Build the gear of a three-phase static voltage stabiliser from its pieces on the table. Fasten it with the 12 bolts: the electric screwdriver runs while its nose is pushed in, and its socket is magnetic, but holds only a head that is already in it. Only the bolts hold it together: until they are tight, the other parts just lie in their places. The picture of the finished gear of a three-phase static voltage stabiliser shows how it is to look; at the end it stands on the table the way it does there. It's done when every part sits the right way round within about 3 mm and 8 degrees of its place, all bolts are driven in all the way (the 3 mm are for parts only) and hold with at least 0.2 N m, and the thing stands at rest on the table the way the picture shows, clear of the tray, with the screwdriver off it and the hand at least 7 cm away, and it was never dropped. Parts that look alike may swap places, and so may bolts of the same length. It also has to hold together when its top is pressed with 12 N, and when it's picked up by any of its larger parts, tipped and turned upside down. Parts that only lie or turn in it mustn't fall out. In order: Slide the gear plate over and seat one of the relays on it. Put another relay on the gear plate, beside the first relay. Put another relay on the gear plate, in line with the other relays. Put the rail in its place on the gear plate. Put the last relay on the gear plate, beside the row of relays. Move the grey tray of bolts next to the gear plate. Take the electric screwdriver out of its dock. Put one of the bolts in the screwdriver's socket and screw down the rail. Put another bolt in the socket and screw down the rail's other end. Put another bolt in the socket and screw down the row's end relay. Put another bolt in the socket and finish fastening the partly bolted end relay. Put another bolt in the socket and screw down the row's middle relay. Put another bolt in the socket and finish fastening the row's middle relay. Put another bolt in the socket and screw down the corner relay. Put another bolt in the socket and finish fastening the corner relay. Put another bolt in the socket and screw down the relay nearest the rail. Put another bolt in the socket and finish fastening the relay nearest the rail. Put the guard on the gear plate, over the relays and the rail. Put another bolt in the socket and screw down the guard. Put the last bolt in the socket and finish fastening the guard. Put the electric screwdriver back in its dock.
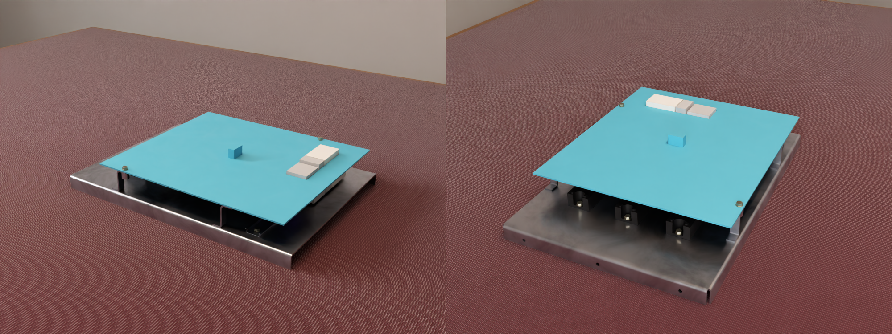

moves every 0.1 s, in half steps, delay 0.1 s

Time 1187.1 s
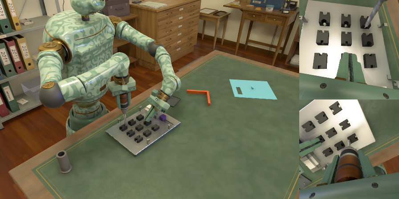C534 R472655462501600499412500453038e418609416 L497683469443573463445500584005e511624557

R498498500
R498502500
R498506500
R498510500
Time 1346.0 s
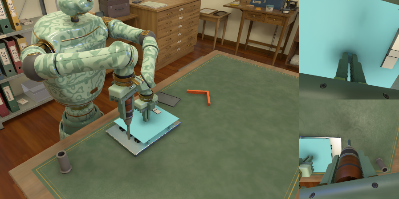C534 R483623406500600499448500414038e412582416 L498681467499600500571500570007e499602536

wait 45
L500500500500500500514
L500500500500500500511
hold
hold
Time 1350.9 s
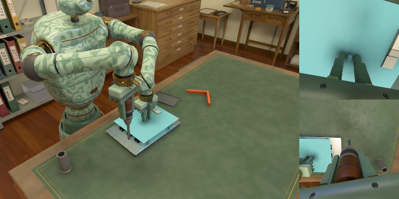C534 R482623405500600500448500414038e412582416 L498681467499600501571500570018e499603535

L498492502
L498482502
L498468504500498500500
L500454506500494500500
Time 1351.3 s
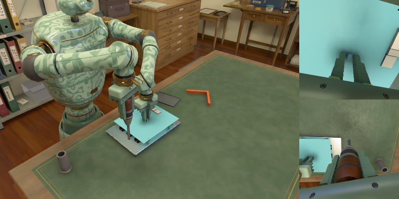C534 R483623405500600500448500414038e412582416 L498678467499600501571500570018e500600536

L505454512500480500495
L510470521500460500500
L514484529500444500496
L515490533500436500500
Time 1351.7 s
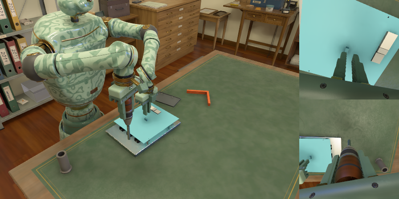C534 R482623405500600500448500414038e412582416 L499670471500600500554500584008e503595541

L517492534500430500500
L519496534500428500500
L519498536500428500492
L519498536500428500500
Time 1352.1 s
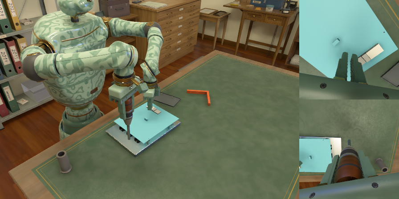C534 R483623405500600500448500414038e412582416 L504669478500600500503500600000e508594548

L519500536500430500500
L519502536500428500500
L517502534500428500500
L517500535500430500500
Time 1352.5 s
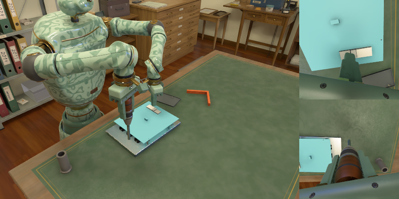C534 R483623405500600500448500414038e412582416 L508670485500600500450500587000e512595556

L519500536500430500500
L519500536500428500500
L519502536500428500500
L519504534500428500500
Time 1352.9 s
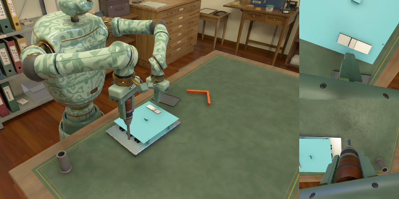C534 R483623406500600500448500414038e412582416 L513670493500600499412500548000e515596564

L519506534500428500500
L517506535500428500500
L517506537500430500500
L519504536500430500500
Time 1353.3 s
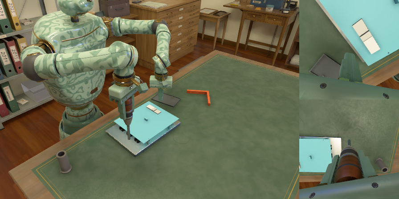C534 R483623405500600500448500414038e412582416 L517672500500600499400500494000e517598572

L517504534500428500500
L517504534502428500500
L517506535502428500500
L519506536500428500500
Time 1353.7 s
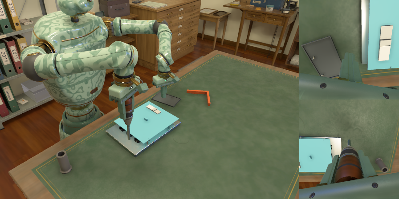C534 R483623405500600500448500414038e412582416 L522673508500600500418500442000e518600579

L521506536500430500500
L521508536500430500500
L519508536500428500500
L517508534500428500500
